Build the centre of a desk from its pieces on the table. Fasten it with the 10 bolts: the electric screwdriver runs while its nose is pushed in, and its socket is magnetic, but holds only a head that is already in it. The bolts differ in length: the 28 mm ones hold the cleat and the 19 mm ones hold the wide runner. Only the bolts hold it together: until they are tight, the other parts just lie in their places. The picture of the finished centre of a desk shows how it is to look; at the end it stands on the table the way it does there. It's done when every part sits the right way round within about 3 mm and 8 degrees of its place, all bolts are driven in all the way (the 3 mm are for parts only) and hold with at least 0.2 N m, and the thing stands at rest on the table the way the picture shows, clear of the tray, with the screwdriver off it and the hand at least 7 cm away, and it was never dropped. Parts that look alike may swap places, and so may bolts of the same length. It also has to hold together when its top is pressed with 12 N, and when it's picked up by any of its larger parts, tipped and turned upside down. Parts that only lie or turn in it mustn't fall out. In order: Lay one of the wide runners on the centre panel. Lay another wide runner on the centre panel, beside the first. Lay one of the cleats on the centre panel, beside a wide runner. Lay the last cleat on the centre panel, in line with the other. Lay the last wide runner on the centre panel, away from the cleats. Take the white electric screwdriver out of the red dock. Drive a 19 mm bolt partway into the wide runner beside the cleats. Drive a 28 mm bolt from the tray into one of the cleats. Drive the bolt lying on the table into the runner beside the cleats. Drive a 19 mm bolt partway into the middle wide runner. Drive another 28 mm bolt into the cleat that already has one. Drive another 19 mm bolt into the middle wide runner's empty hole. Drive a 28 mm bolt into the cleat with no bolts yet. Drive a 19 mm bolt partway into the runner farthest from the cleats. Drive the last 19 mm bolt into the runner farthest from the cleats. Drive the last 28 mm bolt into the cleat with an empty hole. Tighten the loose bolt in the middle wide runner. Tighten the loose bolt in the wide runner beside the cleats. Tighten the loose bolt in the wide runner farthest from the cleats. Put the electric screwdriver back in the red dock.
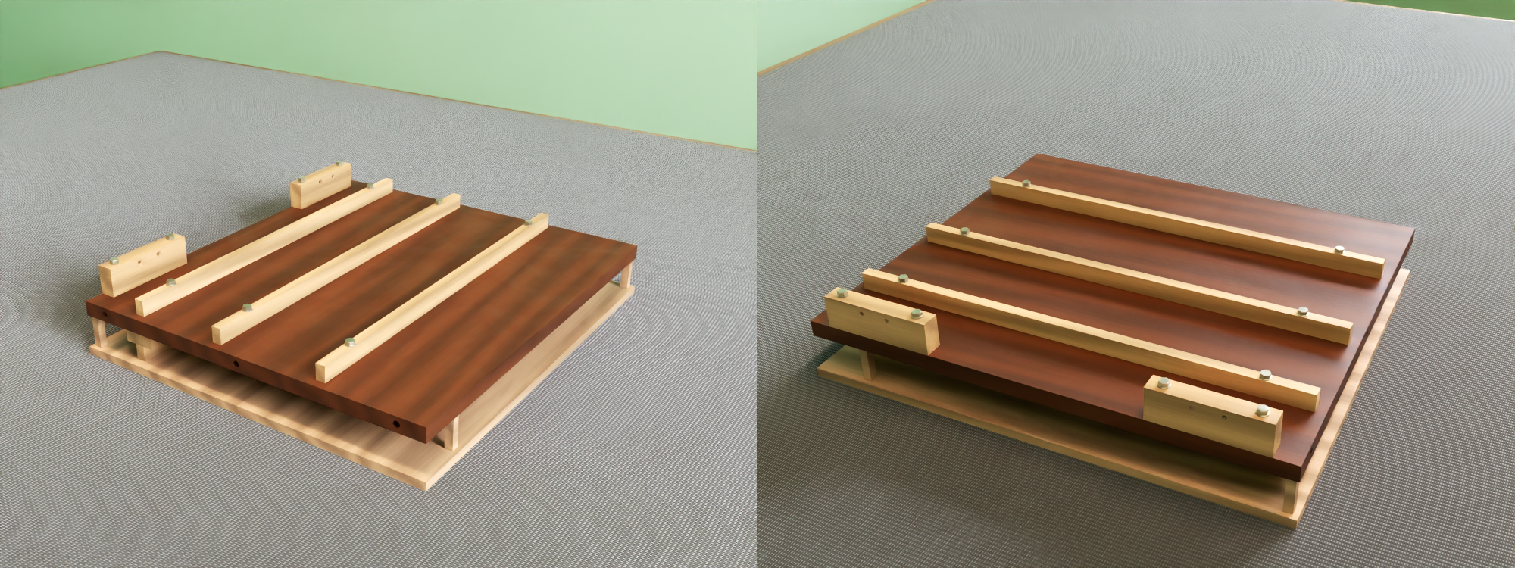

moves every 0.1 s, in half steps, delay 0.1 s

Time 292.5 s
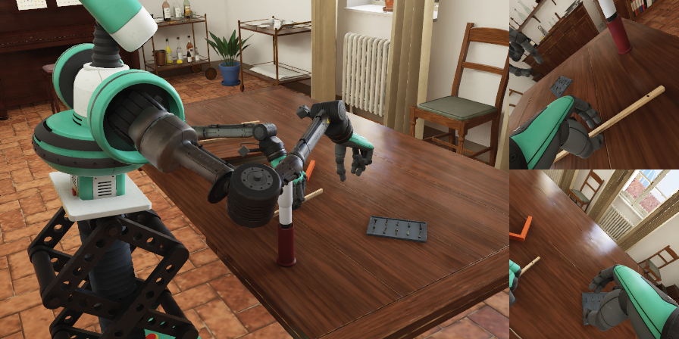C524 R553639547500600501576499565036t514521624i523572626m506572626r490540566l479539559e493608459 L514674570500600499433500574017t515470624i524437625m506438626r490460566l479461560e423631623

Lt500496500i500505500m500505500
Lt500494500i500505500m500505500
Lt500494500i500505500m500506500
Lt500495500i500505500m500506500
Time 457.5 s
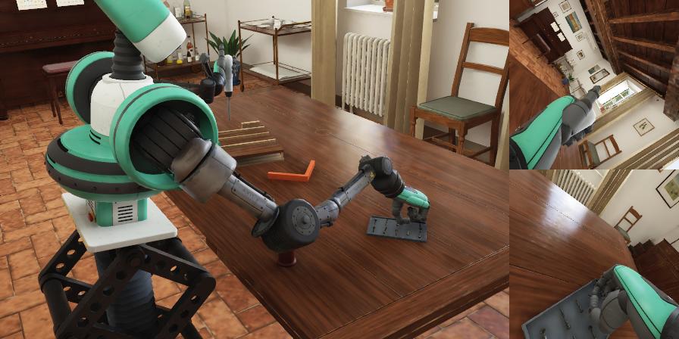C524 R593675539506600501598494521000t518541606i519553608m507544565r490543558l479541553e510631468 L481593690584480550552506415000t566404578i521460585m505466576r489468571l472459575e375591628

Ri503486490
Rt502515490m500500499
Ri503485489r500500499l500500499
hold
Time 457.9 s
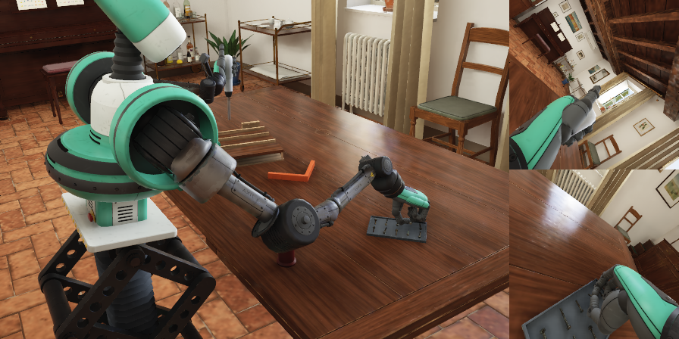C524 R593675539506600501598494521000t518541606i519553608m507545564r490543557l478541552e510631468 L481593690584480550552506415000t566404578i521460585m505466576r489468571l472459575e375591628

Rm500500499
hold
hold
hold
hold
hold
hold
hold
hold
hold
hold
Rr499501499
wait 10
R500492500 L508496494500502500500
R499486504498498499500 L517494487498504499500
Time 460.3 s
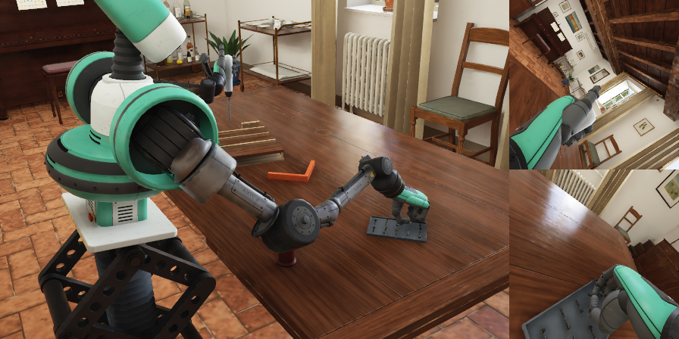C524 R593675539506600501598494521000t518541606i519553608m507545563r489543556l478541551e510631468 L481593690584480550552506415000t566404578i521460585m505466576r489468571l472459575e375591628

R497480509493496495500 L537492475497508497500
R497476516488492492500 L554490462496514492500
R494476523483488490500 L571488451495518490500
R489478532478484486500 L579486445493518489500
